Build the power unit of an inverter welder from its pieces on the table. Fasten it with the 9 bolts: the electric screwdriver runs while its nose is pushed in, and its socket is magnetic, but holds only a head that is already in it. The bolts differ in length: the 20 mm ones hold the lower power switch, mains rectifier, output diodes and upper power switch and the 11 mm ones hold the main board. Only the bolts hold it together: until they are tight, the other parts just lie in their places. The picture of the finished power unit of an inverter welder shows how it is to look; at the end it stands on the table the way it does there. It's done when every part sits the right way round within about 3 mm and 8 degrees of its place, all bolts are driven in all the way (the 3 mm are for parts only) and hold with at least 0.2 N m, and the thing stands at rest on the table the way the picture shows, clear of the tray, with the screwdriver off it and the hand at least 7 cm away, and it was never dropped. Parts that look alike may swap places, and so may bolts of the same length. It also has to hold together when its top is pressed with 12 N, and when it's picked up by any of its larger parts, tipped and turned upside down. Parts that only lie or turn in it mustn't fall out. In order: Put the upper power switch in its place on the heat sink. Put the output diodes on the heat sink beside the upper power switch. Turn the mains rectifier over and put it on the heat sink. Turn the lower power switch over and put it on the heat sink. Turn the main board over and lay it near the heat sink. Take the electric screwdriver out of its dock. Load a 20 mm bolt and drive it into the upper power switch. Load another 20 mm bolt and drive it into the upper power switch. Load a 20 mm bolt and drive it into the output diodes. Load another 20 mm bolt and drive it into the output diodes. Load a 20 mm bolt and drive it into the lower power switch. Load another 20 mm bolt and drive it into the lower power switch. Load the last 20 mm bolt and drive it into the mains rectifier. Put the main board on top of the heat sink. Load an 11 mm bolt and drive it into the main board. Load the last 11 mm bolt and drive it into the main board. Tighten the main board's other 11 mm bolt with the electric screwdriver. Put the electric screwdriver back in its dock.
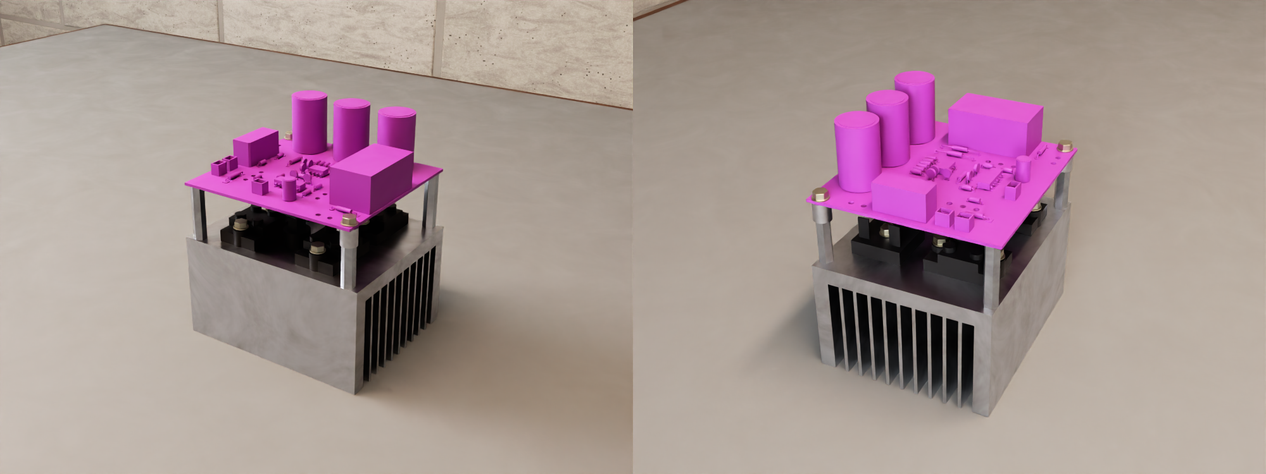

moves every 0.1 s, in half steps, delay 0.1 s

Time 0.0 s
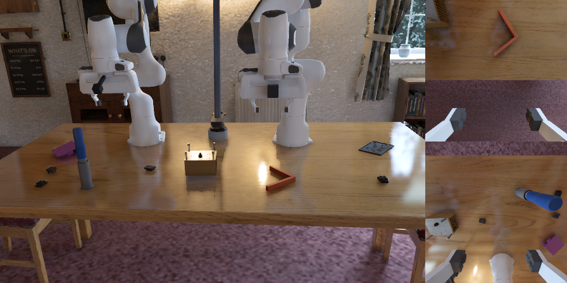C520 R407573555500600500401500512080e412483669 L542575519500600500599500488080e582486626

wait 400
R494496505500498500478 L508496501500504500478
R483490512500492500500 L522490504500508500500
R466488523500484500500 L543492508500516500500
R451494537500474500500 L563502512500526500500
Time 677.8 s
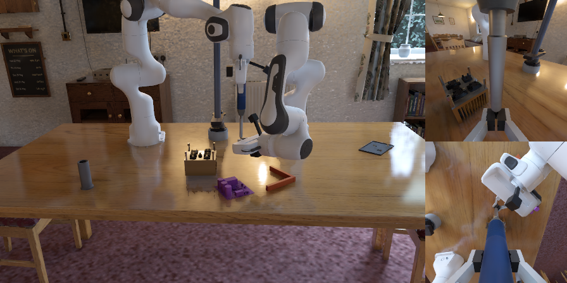C520 R522569570499600501488501401032e431490642 L521617571432513573573500568003e573507591

hold
hold
R500500500
R500496500
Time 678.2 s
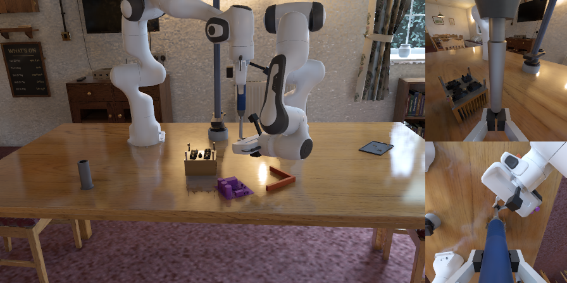C520 R522569570499600502488501401032e431490642 L521617571432513573573500568003e573507591

R500494500
hold
hold
hold
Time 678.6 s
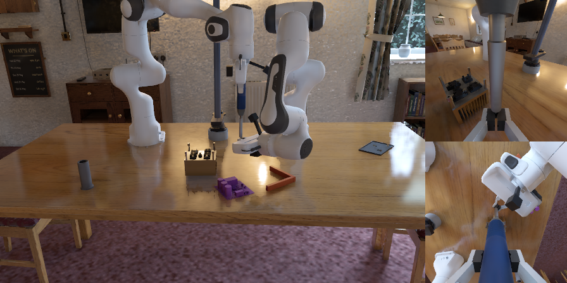C520 R522569570499600501488501401032e431490642 L521616571432512573573500568003e573507592

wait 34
L500500500500500500515
L500500500500500500510
hold
hold
hold
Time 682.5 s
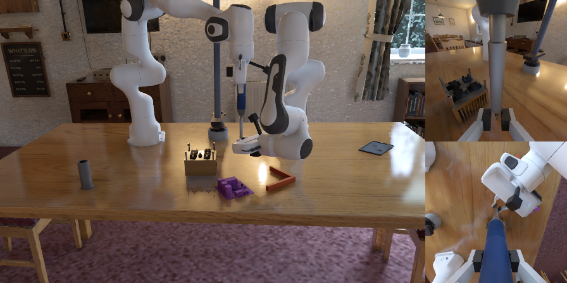C520 R522569570500600501488501401032e431490643 L521616571432512573573500568013e573507591

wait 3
L504500498
L513498487
R496496500 L532498475501498494500
R484490506498500498500 L559500466504496480500
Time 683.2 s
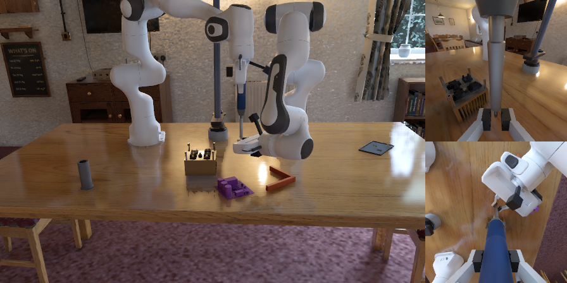C520 R522569570500600501488501401032e431490643 L523616570432513573573500568013e574507591

R467486511 L583504462509494467496
R439490516498500498500 L597508462512492457500
R415496516 L603512466513490452500
R403496518 L603512466511488453500
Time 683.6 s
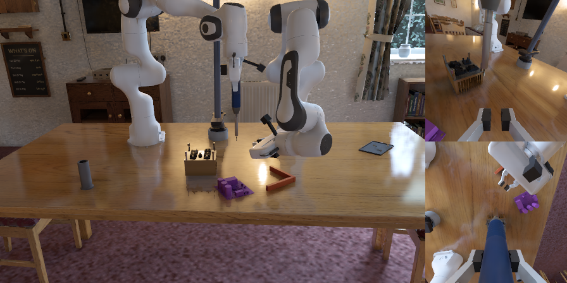C520 R513567573501600500488500401032e426486654 L541617562434525570566476571008e579505592

R401500518 L603512466511486453500
R405510517 L605512463511484453500
R421524514 L607512463511482453500
R455540509 L607514465509482453500e508500497
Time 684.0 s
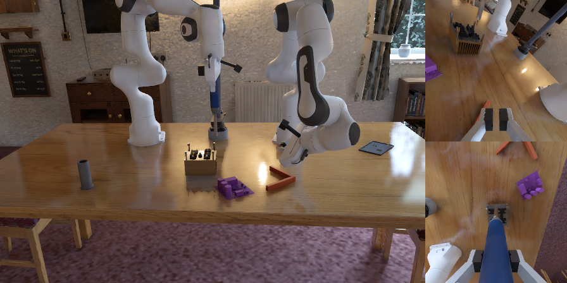C520 R493569576502600499488500401032e421484669 L563620554437541566545450574008e583504592

R484548504 L605514467509480453500
R498540502 L605514467510478455500
R500522500 L607514469508474455500
R500508500 L608512475506472455500
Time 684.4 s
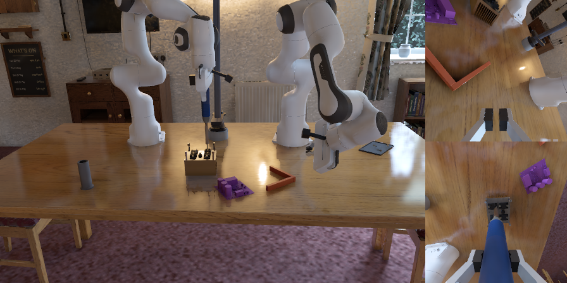C520 R489578577501600500488500401032e421484667 L586622547443557560513434574008e585505591

L609514483505468453500
L610516495505466451500
L609516507505462451500
L607514522503460453500
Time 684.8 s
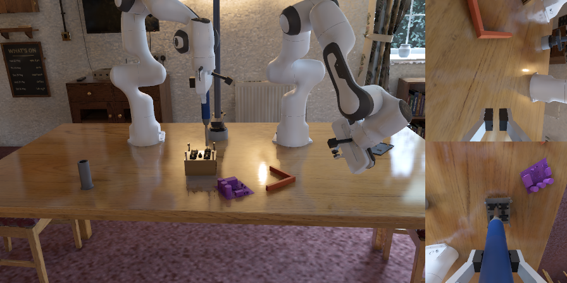C520 R489579577501600500488500401032e421484667 L612626545453574549466434567008e588504592

L602514536502458456500e500486516
L595514551502456456500
L589514562500456458500
L582514572498458462500
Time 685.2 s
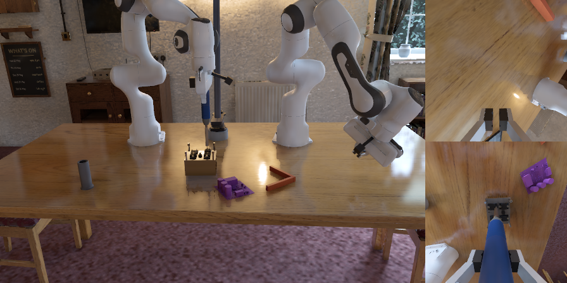C520 R489579577501600500488500401032e421484667 L630628553463585538432448551008e588501596

L572514579497458466500
L569514586495458468500
L567514588493458471500
L567516588493458473500
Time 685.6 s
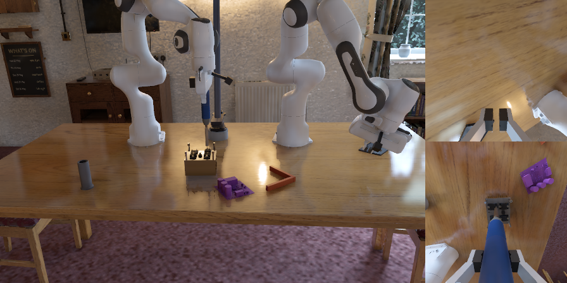C520 R489579577501600500488500401032e421484667 L648631572476594524407471523008e591496603

L565518586493458473500
L565520588491456473500
L565522588489456475500
L563524584488456479500
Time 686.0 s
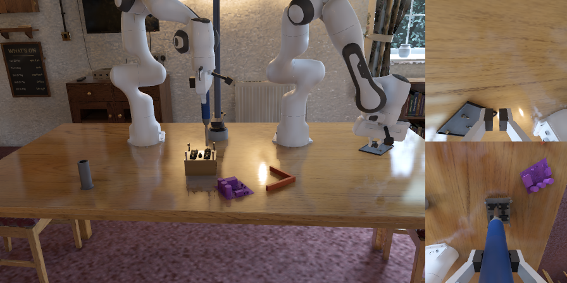C520 R489578577501600500488500401032e421484667 L660634588487598513401487497008e596496604

L558524577488460481500
L549520566488466485500
L537516553491474489500
L526512536495482492500
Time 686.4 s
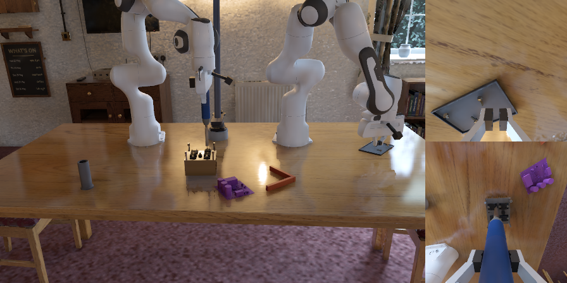C520 R489578577501600500488500401032e421484667 L672639603497600502405498470008e606498603

L516508522497488494500
hold
hold
hold
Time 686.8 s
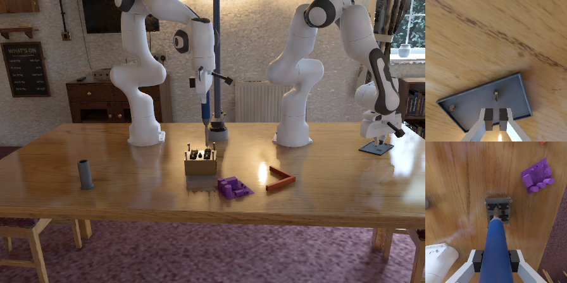C520 R489578577501600500488500401032e421484667 L675640607500600500407500463008e608499603

hold
L500500500
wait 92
L500504500
R502502500 L498516502
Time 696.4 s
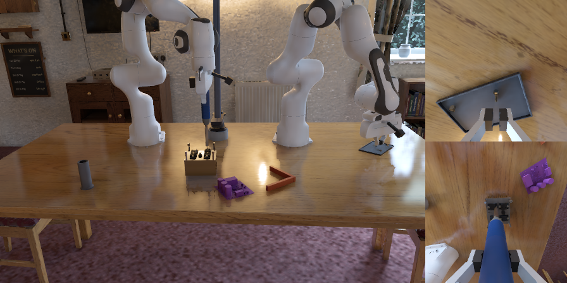C520 R489578577501600500488500401032e421484667 L675640607500600500407500464008e608499602

R502508500 L498526504
R502510500 L498528502500502500500
R500506498 L500524500
L502516500
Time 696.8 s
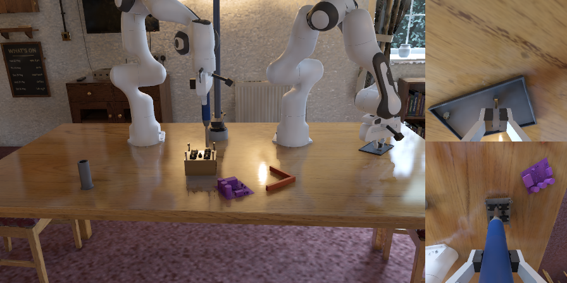C520 R489580577501600500488500401032e421484665 L674645608500600500407500464008e612503598

L502508500
L502504498
hold
L500502498
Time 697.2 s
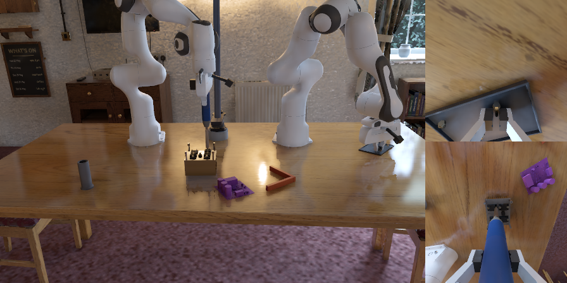C520 R489580577501600500488500401032e421484665 L675647607500600500407500464008e613504597

L500500498500500500492
hold
L500500500
hold
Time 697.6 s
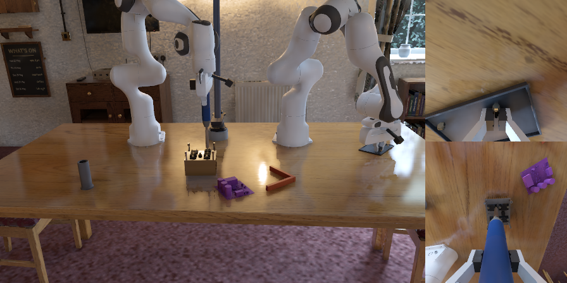C520 R489580577501600500488500401032e421484665 L675647607500600500407500464003e613504597

hold
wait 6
L500492500
L500476500
L500468500
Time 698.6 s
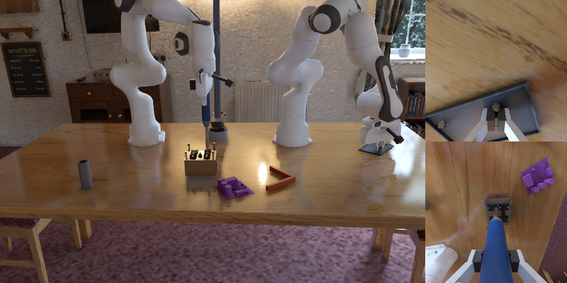C520 R489580577501600500488500401032e421484665 L675645607500600500407500464003e611503599

L500472500
L500484500
L500492500
hold
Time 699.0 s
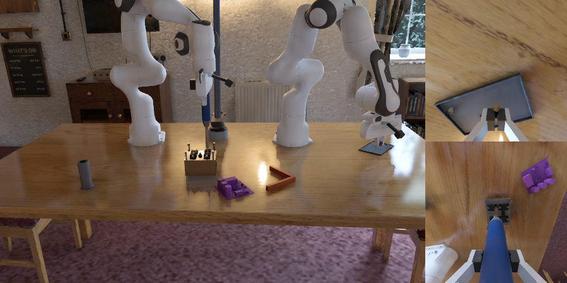C520 R489580577501600500488500401032e421484665 L675641607500600500407500464003e609499602

hold
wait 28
R500500500
R500506500
R500510502
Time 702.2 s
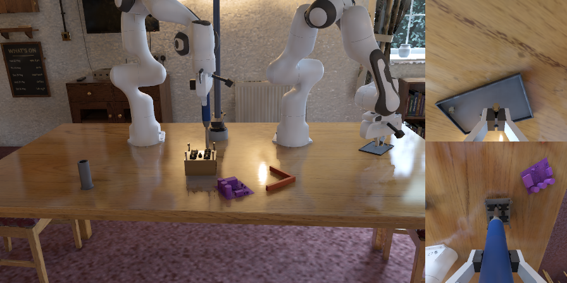C520 R489582577501600500488500401032e422484665 L675641607500600500407500464003e609499602

R500510502
R502506500
R500504500
R500504500
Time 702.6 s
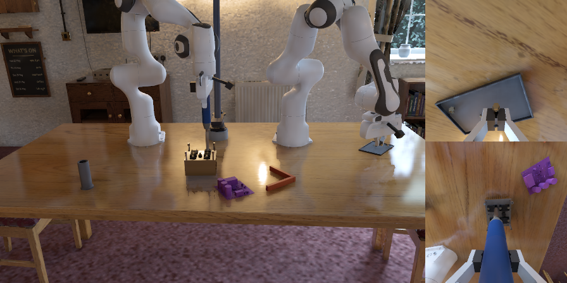C520 R489583577501600500488500401032e422484664 L675641607500600500407500464003e609499602

hold
hold
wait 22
R500502500 L496498496500502502500
R500506500 L488496485500506504500
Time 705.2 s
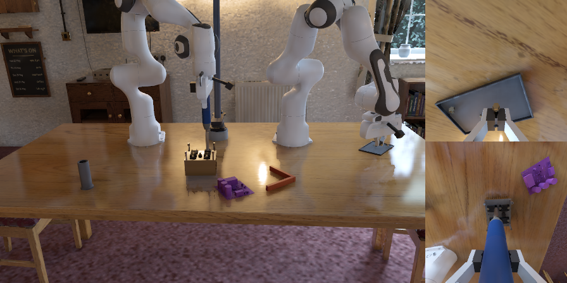C520 R489583577501600500488500401032e422484664 L675641607500600500407500464003e609499602

R500508500 L477490470501512508500
R500510500 L461484452503520514500
R500510500 L448480439504526518500
R500510500 L441480430504530518500
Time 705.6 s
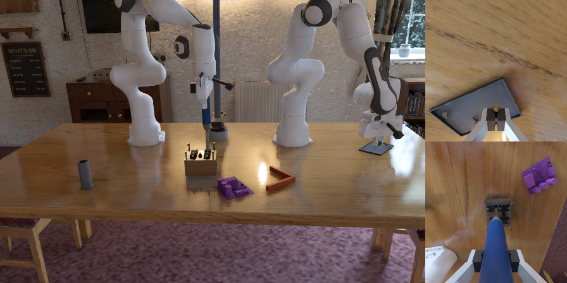C520 R489584577501600500488500401032e422484663 L668638599492600502403493475003e603496605

L439482428502532520500
R500508500 L440482426500532522500
L440484426498530522500
R500508500 L440484424498530522500
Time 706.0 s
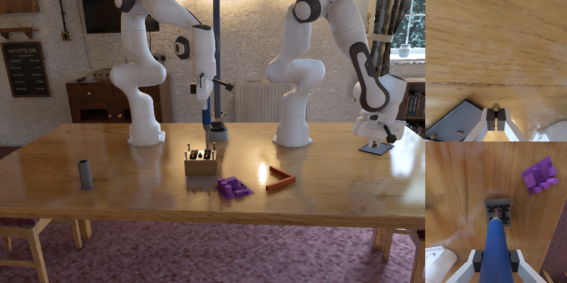C520 R489584577500600500488500401032e422484663 L654634582477597507403477500003e598494607

L440484422496530524500
R498508500 L442486421496530524500
L440488424494530525500
R500508500 L438488426492528523500
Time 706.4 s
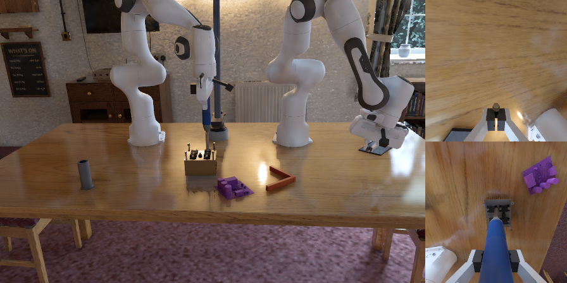C520 R489585577501600500488500401032e422484663 L643632568465593511409463520003e596495605

R500508500 L437484430490526525500
L435484436490528525500
L434484444490528525500
R500508502 L433484450490526525500
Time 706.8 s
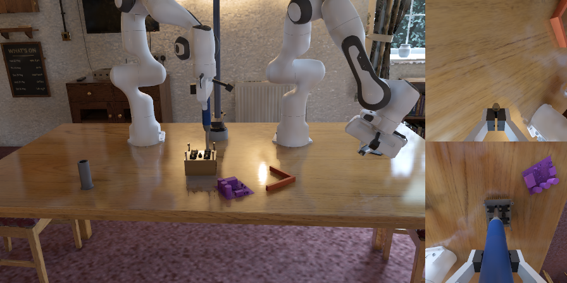C520 R489585577501600500488500401032e422484663 L627628552451586516425449543003e594497602

L431484457488524525500
R500508500 L428486465487524527500
L425484475487524527500
L424484481485522528500
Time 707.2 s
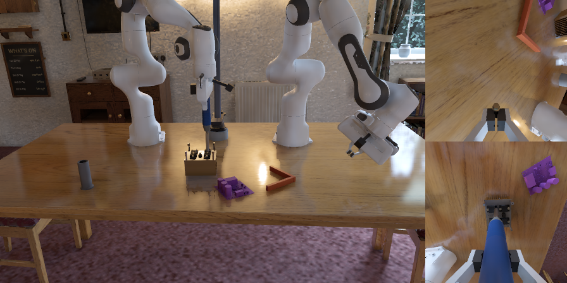C520 R489585577500600500488500401032e422484663 L614625546440578519443442558003e593498600

L422484488485522528500
R500508500 L421484498485520528500
L418482504483520528500
R500508500 L415482512483520528500
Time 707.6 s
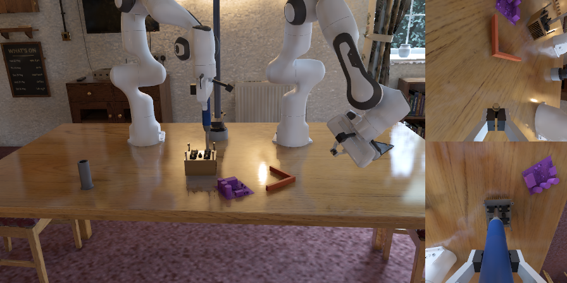C520 R489585577500600500488500401032e422484663 L597622544430568522465440572003e592497601

L411482519483518528500
R498510500 L412482527483516528500
L411482533481516528500
L411482535481516528500
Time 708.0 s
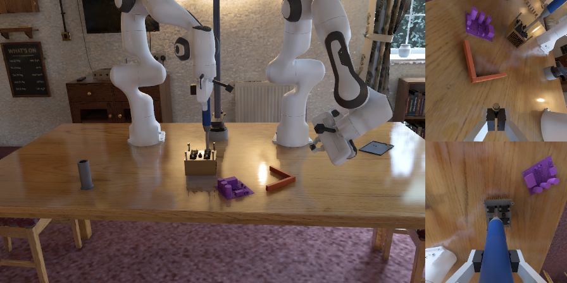C520 R489585577501600500488500401032e422484663 L578618549420555524488446583003e590495605

R500510502 L411482533481516528500
L411484533479514528500
L409486535479514528500
L409488535479512528500
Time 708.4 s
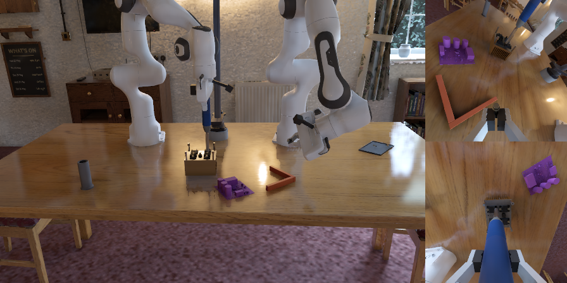C520 R489586577500600500488500401032e422484663 L559614556413543526508459591003e588493608

L409492535479510528500
L411498535479510530500
L413504535479508530500
L417508532479506528500e468516479
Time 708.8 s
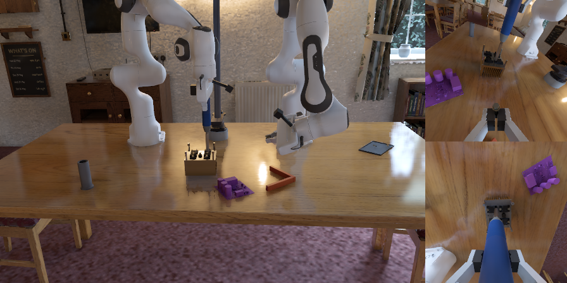C520 R489586577501600500488500401032e422484663 L540613563408528529523478595003e584494606

L425512530480506524500
L436514526484504522500
L452512519488502517500
L467510513491500511500
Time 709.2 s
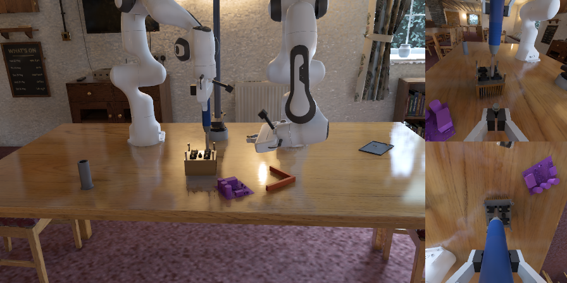C520 R489586577501600500489500401032e422484663 L525615569406515529529495596003e578498602

L481506508495500507500
L492504503
hold
hold
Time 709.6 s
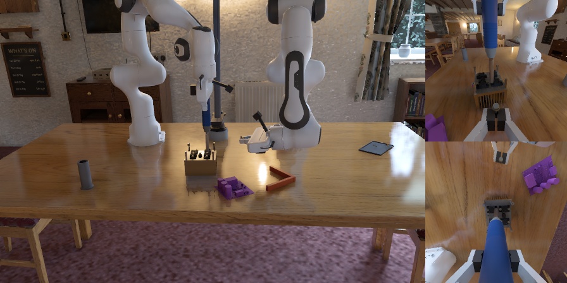C520 R489586577501600500488500401032e422484663 L521616571405512529529500596003e577499600

L500500500
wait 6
R500506500
R500496500
R498484502
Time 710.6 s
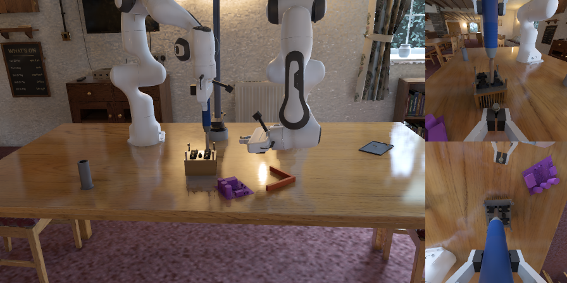C520 R489585577501600500488500401032e422484663 L521616571405513529529500596003e577499601

R499474508
R502468516
R503476528
R504492536
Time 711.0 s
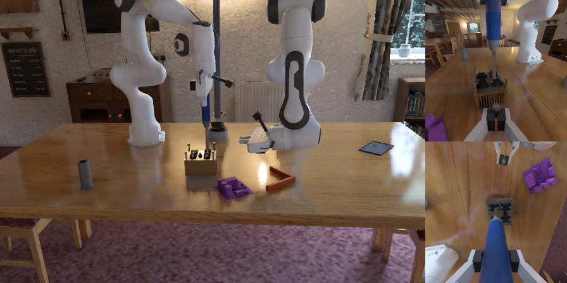C520 R489580580501600500488500401032e421484668 L521616571405513529529500596003e577499600

R501506530
R499512514
hold
hold
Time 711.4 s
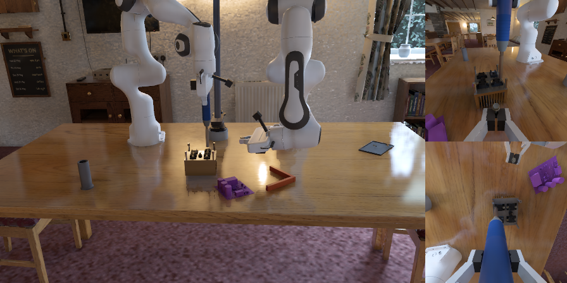C520 R489583585501600500488500401032e421484671 L521616571405513529529500596003e577499601

R502496500
hold
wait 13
R500500500
R502504500
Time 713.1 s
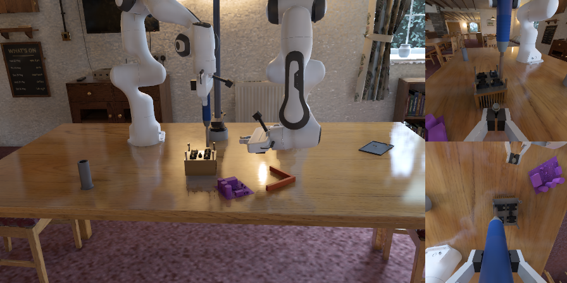C520 R489582585501600500488500401032e421484671 L521616571405513529529500596003e577499601

R502510502
R502510502
R500510502
R500508500
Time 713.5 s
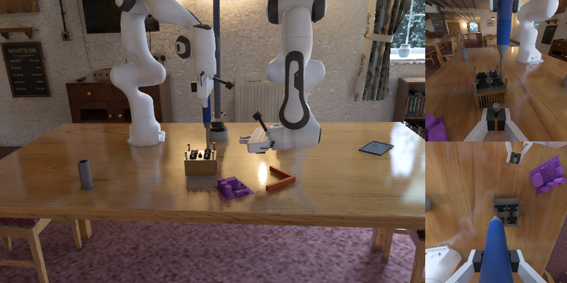C520 R490584585500600500488500401032e421484669 L521616571405513529529500596003e577499601

R498512500
R500512500
R500510502
hold
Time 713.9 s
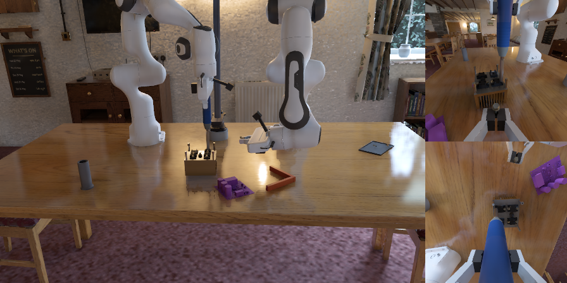C520 R490586585500600500489500401032e421484669 L521616571405513529529500596003e577499601

hold
hold
hold
hold
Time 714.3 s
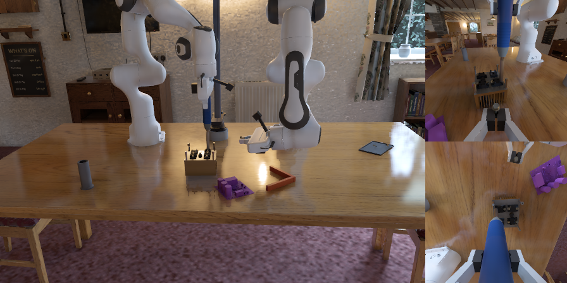C520 R490586585500600500488500401032e421484669 L521616571405513529529500596003e577499601

hold
hold
hold
hold
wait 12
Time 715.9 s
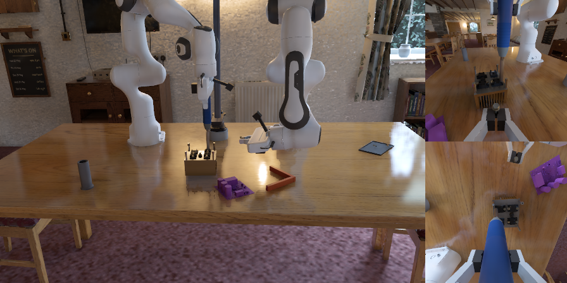C520 R490586585500600500488500401032e421484669 L521616571405513529529500596003e577499601

R498500500
R498488500
R500474502
R502458502
